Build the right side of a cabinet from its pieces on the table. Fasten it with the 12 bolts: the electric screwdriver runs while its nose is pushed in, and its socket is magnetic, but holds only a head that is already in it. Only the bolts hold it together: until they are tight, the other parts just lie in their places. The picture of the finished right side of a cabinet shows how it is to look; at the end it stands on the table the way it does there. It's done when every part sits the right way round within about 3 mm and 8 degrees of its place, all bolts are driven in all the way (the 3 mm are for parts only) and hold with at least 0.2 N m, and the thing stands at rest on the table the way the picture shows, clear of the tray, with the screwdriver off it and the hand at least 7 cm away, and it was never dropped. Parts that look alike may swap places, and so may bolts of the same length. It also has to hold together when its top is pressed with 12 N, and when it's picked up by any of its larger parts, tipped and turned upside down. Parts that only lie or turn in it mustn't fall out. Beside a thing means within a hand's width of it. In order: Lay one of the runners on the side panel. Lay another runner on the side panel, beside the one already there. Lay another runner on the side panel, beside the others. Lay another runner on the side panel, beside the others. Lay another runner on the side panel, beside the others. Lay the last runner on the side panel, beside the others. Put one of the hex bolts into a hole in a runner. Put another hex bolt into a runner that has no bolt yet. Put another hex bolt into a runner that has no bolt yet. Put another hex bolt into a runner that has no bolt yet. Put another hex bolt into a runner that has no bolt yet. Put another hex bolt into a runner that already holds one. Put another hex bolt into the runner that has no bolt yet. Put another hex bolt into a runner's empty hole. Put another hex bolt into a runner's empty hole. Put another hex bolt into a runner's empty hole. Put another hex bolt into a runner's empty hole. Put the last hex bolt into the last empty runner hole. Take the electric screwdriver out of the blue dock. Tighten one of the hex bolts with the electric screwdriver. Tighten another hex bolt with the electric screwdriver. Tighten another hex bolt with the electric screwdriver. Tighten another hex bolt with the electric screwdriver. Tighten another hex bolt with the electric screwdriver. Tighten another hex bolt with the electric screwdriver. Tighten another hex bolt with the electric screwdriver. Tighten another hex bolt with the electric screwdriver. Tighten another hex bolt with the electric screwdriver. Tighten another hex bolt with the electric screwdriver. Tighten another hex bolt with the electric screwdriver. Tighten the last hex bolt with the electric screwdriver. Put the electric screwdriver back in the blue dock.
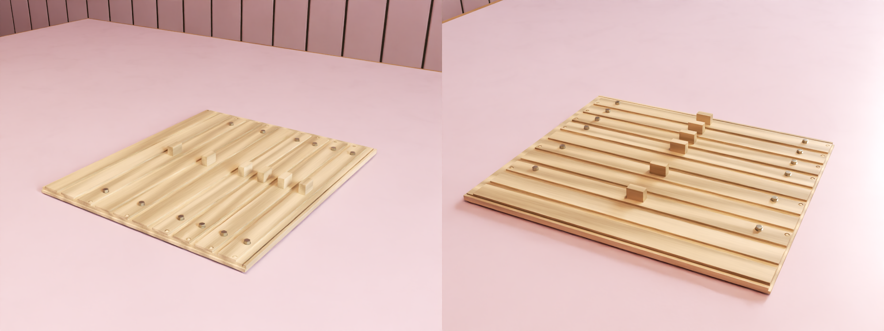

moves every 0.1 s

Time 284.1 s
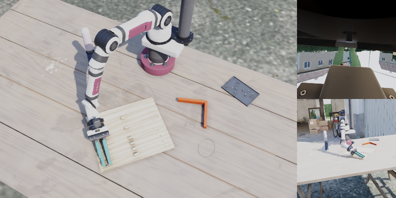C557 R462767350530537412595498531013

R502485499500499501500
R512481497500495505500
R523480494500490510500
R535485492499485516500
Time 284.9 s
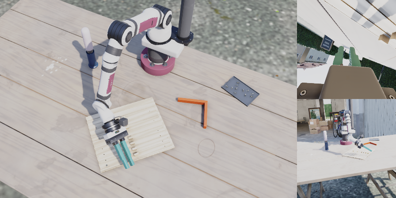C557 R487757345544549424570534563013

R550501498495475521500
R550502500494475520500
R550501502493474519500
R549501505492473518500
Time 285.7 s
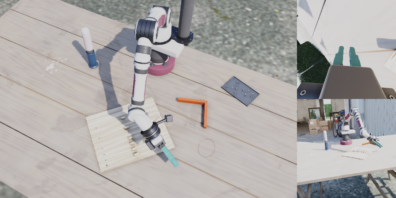C557 R530758349558566453480568571013

R544500516491472515500
R541500516490472514500
R540501518490471513500
R540501519490471513500
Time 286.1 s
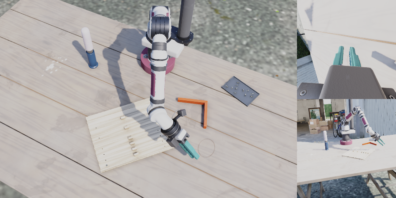C557 R549758356560574468439567542013

R539501520490471512500
R536501521490470511500
R535500523490470510500
R534500524490470509500
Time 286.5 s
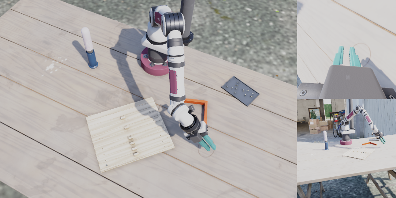C557 R565758365557580482418557499013

R532500524490470509500
R530501525490470508500
R528502527490470507500
R527501527491470507500
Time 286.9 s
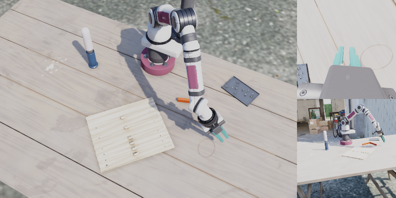C557 R577759375552585493421545458013

R526500528491469507500
R525500528491469506500
R524500528491469505500
R523500528491469505500
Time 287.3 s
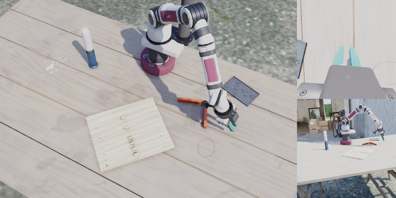C557 R590759388542590503451526417013

R521500529492469504500
R519501529493469504500
R517502530493468504500
R516501530493468503500
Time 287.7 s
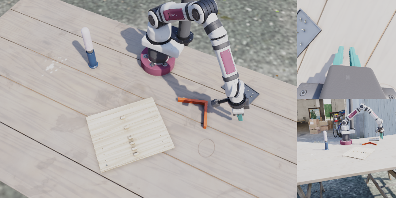C557 R598759401532594510495512401013

R516500529493469503500
R516500529494468503500
R514500529494468502500
R512500530494468502500
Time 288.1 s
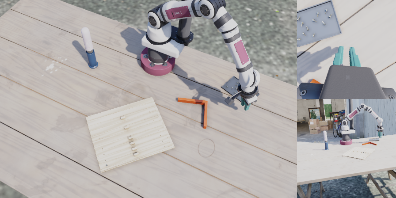C557 R605759414522597513542503409013

R511501530495468502500
R510502529496468502500
R508504529496469502500
R507509526497471502500
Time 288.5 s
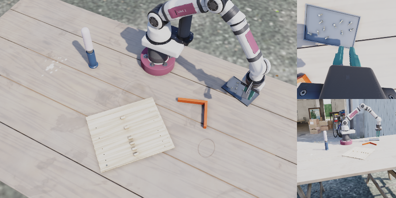C557 R610760426511598514580499440013

R506514521498476502500
R504517513498485501500
R501517506499493500500
R500510502
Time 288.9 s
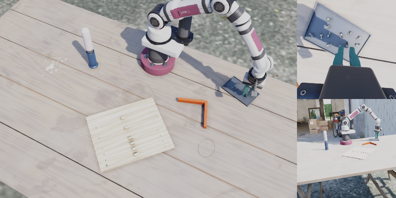C557 R612767433505599513593500462013

R500503500
hold
hold
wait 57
R500501500
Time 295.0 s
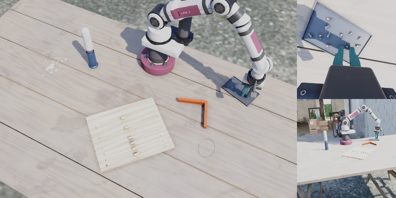C557 R612768433506599513593500462013

R501504500
R501506501500499500500
R500506501
R500505500
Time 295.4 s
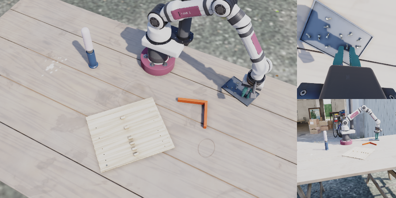C557 R612770433506599513593500463013

hold
hold
R499500500500500500487
hold
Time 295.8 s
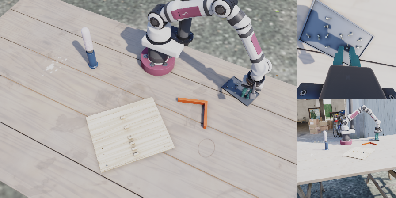C557 R612771433506599513593500463013

hold
hold
hold
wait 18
R500498500
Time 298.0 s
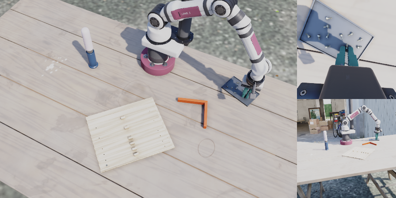C557 R612771433506599513593500463006

R500491500500501500500
R500484498500504500500
R498480490500511499500
R496481481500519499500
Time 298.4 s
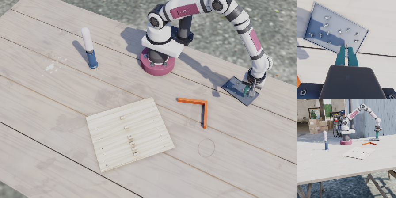C557 R611763430509599512588498452006

R492486475500527499500
R490491472500532498500
R489495469500533497500
R488498469500533497500
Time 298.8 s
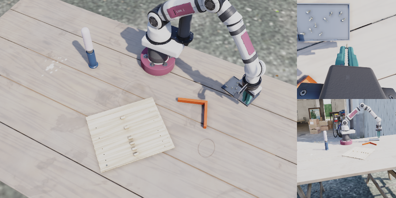C557 R606760417517598507555496417006

R487499470501533497500
R486499470501533497500
R485499470501533496500
R484499470501533495500
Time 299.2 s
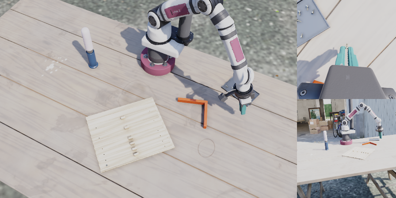C557 R601760406524597500513496401006

R482499471502533495500
R481499471503533495500
R480499471503532494500
R479499472502532494500
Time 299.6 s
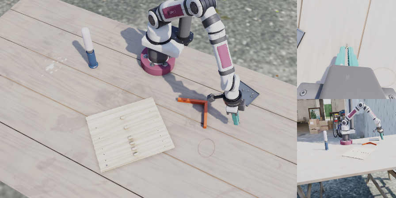C557 R591759392531594489458503409006

R477498473503532493500
R475498473503532493500
R473498474503532492500
R473499475503532491500
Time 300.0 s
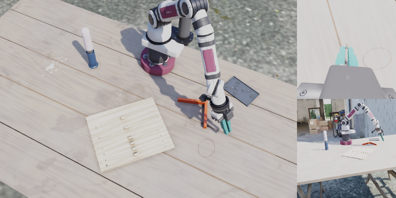C557 R580758380535591477421515440006

R472499475503532491500
R471500477504532490500
R472500478503531489500
R471500479503531489500
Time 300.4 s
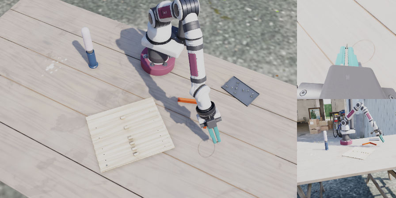C557 R569758372536587467407530479006

R469500480503531488500
R468499481503530487500
R466499482503530487500
R464499482503531486500
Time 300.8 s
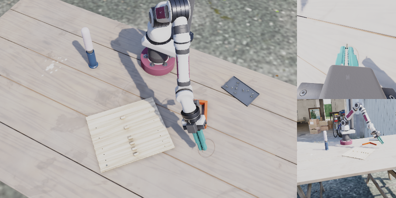C557 R553758363534582454419550529006

R463498483502531486500
R464497484501530485500
R464497486501529484500
R462498488501529484500
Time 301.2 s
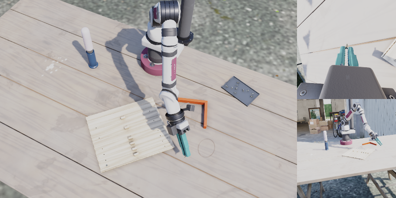C557 R537757356529575441453565560006

R461498489500529483500
R460498490499529482500
R460499491499528482500
R460499493499528481500
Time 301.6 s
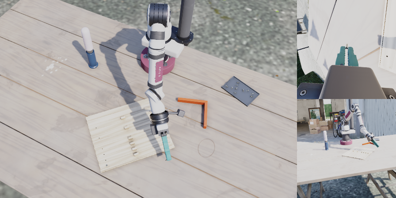C557 R519757352522568430502571570006

R459497494498528480500
R458497496497527480500
R459498498496527480500
R460498500496526480500
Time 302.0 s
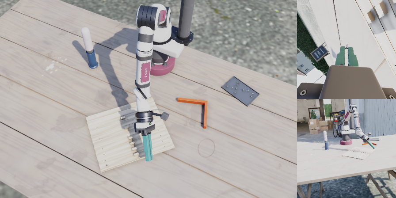C557 R501756351511559420551566556006

R459498501495525479500
R459498503494525478500
R459498506493525478500
R459499509492525478500
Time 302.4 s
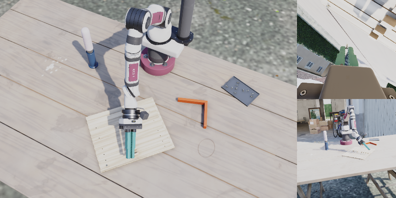C557 R482755353498550414586545524006

R458500511491524478500
R459502512491523478500
R460505514490522478500
R463509514490520480500
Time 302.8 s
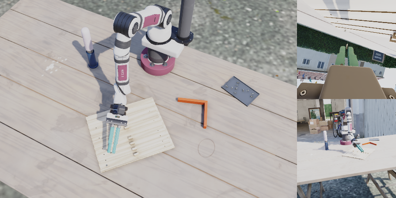C557 R464756359483541410598514488006

R472516512491515485500
R482519508494510491500
R492516503498505496500
R498511501
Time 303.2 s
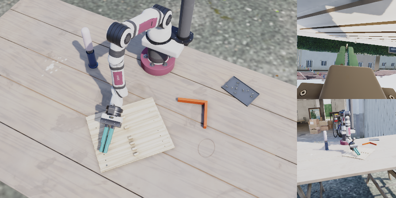C557 R457764362477537410597501475006

R500507500500500500500
R500504500
hold
hold
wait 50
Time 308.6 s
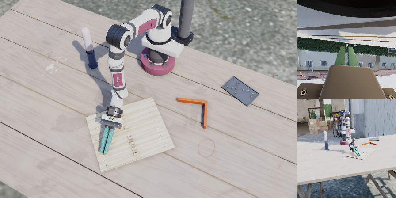C557 R457765362477537410597501475006

R500501500500501500500
R500502500
R501502500
R501502500
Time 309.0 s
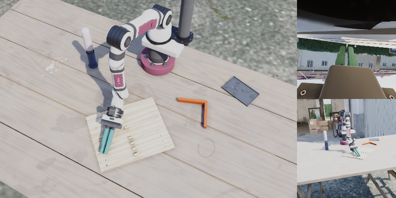C557 R457766362476537410597501474006

hold
R500501499
hold
R500501500
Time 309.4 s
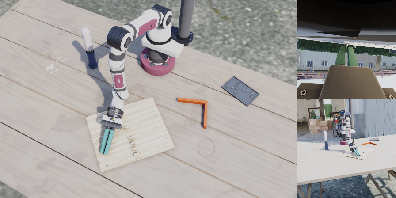C557 R457766362476537410597501474006

R500501500
hold
hold
hold
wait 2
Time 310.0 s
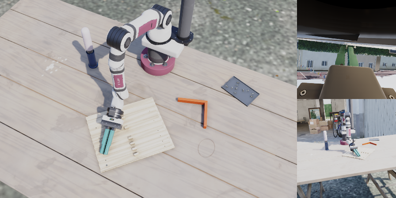C557 R457767362476537410597501474006

hold
hold
hold
hold
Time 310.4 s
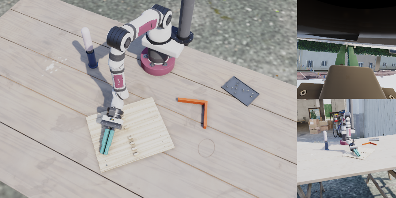C557 R457767362476537410597501474006

R500501500
R500502500
hold
R500501500
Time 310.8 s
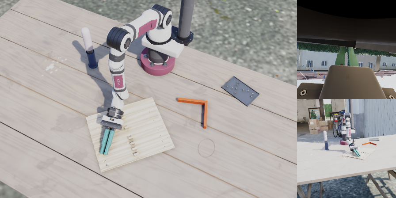C557 R457767362476537410597501474006

R500502500500500500514
R500501500500500500507
hold
hold
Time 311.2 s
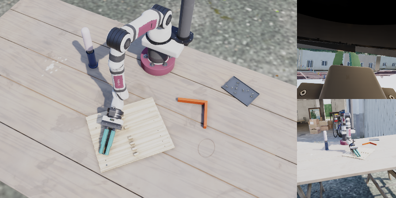C557 R457767362476536410597501474013

hold
hold
hold
hold
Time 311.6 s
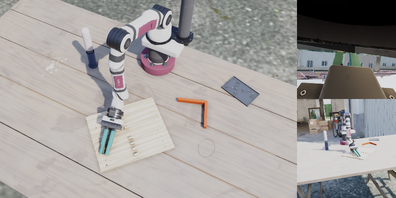C557 R457767362476537410597501474013

hold
hold
hold
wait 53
R500493500
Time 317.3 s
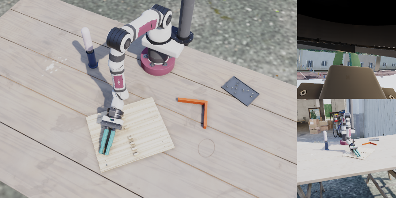C557 R457767362476537410597501474013

R500486499
R501486496501500500500
R501489492501499500500
R495492483501498500500
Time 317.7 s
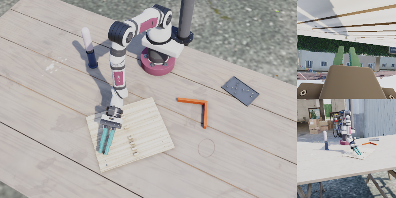C557 R457762359477538410597501475013

R489495473
R485496464501499500500
R483497458501499500500
R483497455501499500500
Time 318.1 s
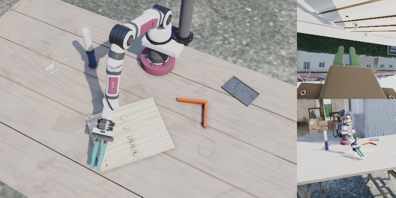C557 R451760342479539410597501477013

R485497456501499500500
R490498459502498500500
R496498465502498500500
R504497473502497500500
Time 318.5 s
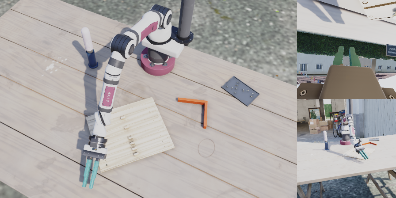C557 R447759325481541411598502480013

R513497481502496500500
R524497484504495500500
R534497485505494500500
R543498486506492500500
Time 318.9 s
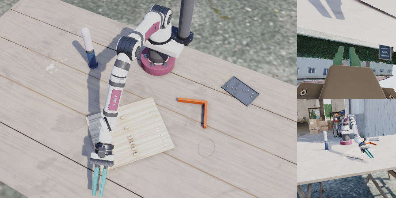C557 R457758319487546412599503487013

R548499487506491500500
R550500490506490501500
R551500492506490501500
R550500494507491501500
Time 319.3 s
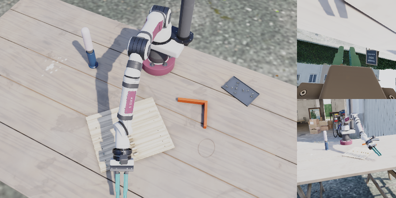C557 R481758313500555417600505503013

R550500495507490501500
R550498497506490501500
R550498500506490501500
R549499502507490501500
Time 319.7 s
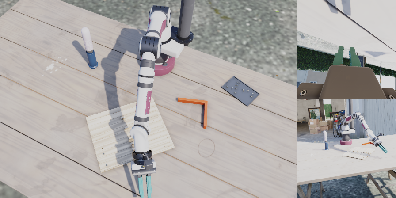C557 R503757312510563423598506518013

R548500505507491501503
R546501507506491501500
R546501509506491501500
R546502511506491502496
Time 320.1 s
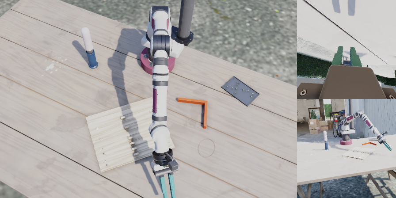C557 R523757315517570431595507531016

R548503513506490503500
R548502516507490503500
R548500519507490502500
R546500520506490503500
